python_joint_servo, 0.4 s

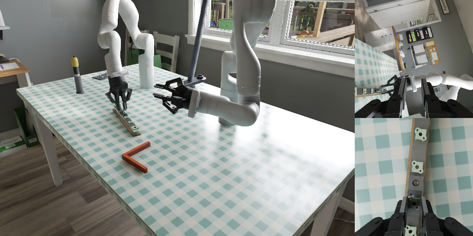R joints 22 35 -13 115 -14 19 64, 414 -33 827, 6 29 -96, 99 -12 3, 19. L joints -43 54 4 121 -70 100 100, 442 316 1005, 42 -91 9, -24 -2 97, 23. Camera 981 1032 1339, -59 -68 -44, -76 65 -1
right.servo_j([0.385, 0.617, -0.234, 2.010, -0.243, 0.329, 1.111])
right.gripper.move(0.019)
left.servo_j([-0.757, 0.946, 0.072, 2.115, -1.215, 1.739, 1.746])
left.gripper.move(0.023)

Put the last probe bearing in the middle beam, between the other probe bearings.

right.servo_j([0.503, 0.619, -0.127, 1.954, -0.198, 0.420, 1.027])
right.gripper.move(0.000)
